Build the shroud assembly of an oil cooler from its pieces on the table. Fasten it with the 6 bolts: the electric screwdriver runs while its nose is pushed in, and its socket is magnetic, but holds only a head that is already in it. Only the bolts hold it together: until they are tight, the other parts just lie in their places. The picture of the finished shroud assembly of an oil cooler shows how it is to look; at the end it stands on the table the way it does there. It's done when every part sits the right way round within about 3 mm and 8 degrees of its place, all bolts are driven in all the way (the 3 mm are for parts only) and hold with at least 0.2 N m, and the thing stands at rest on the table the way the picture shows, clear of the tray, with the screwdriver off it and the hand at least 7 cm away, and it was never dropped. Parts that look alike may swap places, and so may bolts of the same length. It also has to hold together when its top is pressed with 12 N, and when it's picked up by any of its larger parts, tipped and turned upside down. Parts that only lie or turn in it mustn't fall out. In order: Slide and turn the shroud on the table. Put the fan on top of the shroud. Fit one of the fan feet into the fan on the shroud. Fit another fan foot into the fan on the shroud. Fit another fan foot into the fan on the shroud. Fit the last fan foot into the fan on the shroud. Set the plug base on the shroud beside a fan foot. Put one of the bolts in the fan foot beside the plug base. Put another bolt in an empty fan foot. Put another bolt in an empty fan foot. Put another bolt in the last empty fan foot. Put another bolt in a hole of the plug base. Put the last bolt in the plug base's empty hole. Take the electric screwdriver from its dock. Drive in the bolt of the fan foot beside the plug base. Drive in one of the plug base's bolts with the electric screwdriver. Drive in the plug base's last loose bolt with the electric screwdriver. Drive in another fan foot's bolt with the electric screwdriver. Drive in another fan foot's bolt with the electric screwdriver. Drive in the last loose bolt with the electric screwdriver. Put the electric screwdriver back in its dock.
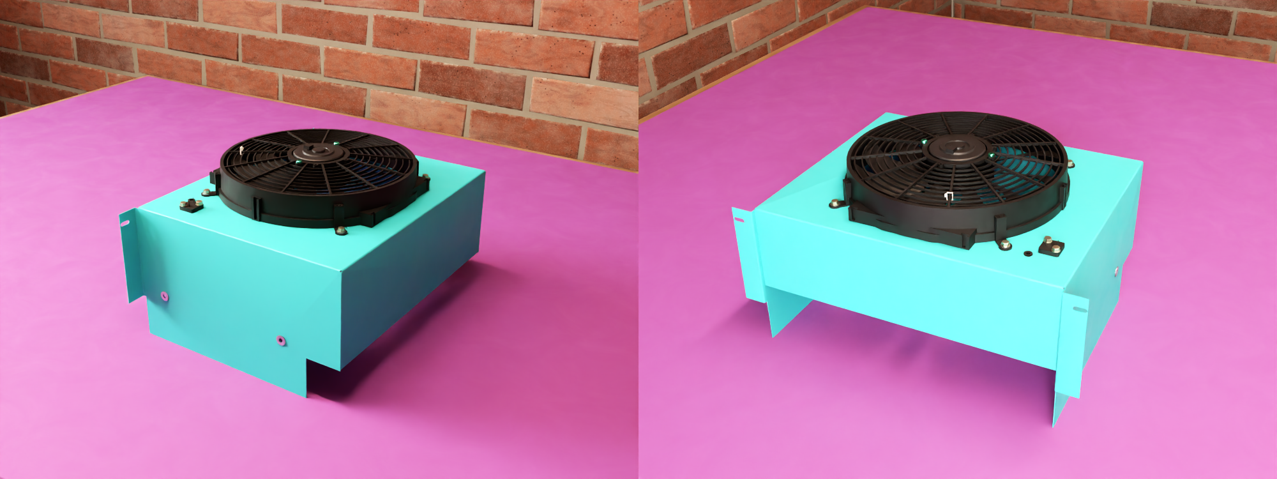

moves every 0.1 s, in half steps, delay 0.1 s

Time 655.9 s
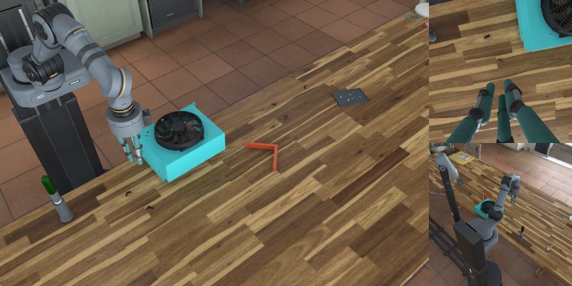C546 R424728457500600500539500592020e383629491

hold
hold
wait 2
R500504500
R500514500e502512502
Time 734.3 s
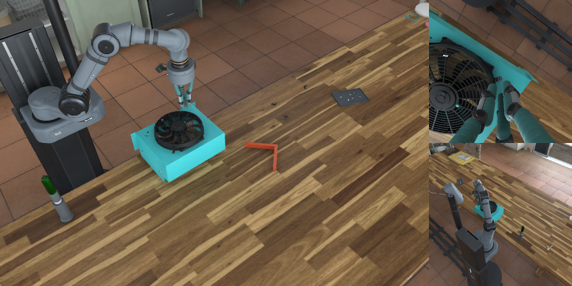C546 R456755550500600501463499593013e398673540

R500500510
hold
R500498502
hold
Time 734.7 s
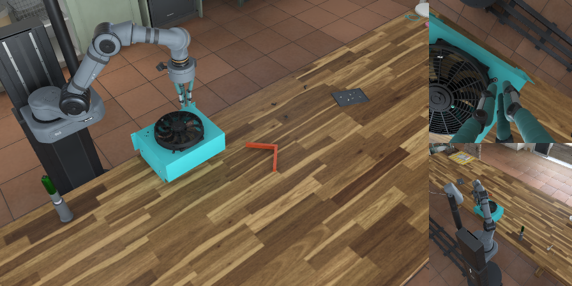C546 R456755552500600501463499593013e399673542

hold
hold
R500504500
R500508500
R500510500
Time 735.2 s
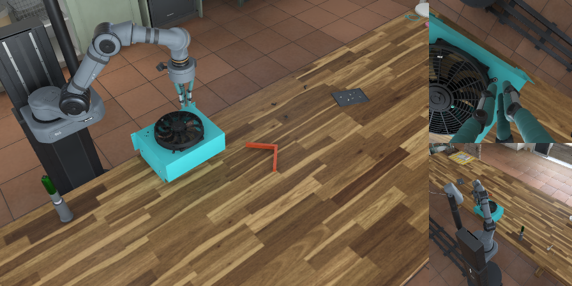C546 R456755552500600501463499593013e399673542

R502510500
R502510500
R500510500
R498508500
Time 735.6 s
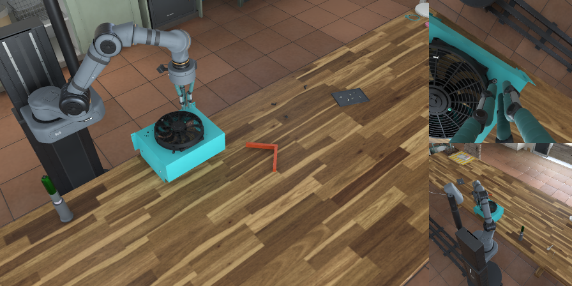C546 R456758552500600501463499593013e399674542

hold
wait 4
R500502500
R500504500
R500504500
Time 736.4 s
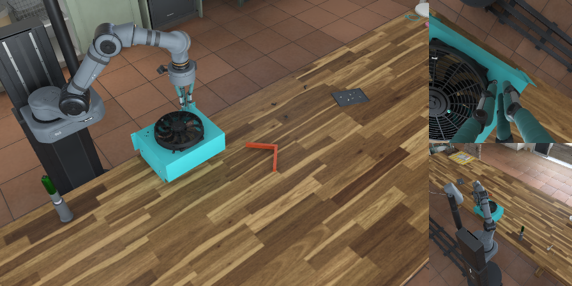C546 R456758552500600501463499593013e399674542

R500504500
hold
hold
hold
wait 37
